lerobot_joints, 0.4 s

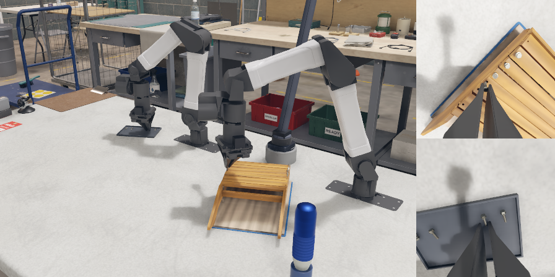R joints -72 -6 135 50 90 -100, 91 -532 15, 1 -1 -100, -47 88 -1, 9. L joints 49 19 90 69 90 105, 274 -11 87, 2 -2 -100, -83 56 -3, 6. Camera 1151 657 618, -71 -59 -38, -64 77 -2
{"right_j1.pos": -71.8, "right_j2.pos": -5.9, "right_j3.pos": 135.1, "right_j4.pos": 50.5, "right_j5.pos": 89.7, "right_j6.pos": -99.9, "right_grip.pos": 12, "left_j1.pos": 49.1, "left_j2.pos": 19.0, "left_j3.pos": 90.2, "left_j4.pos": 69.3, "left_j5.pos": 90.3, "left_j6.pos": 105.2, "left_grip.pos": 8}

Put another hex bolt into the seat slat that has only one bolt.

{"right_j1.pos": -71.8, "right_j2.pos": -5.9, "right_j3.pos": 135.1, "right_j4.pos": 50.5, "right_j5.pos": 89.7, "right_j6.pos": -99.9, "right_grip.pos": 12, "left_j1.pos": 49.1, "left_j2.pos": 17.9, "left_j3.pos": 90.2, "left_j4.pos": 69.3, "left_j5.pos": 90.3, "left_j6.pos": 104.9, "left_grip.pos": 3}
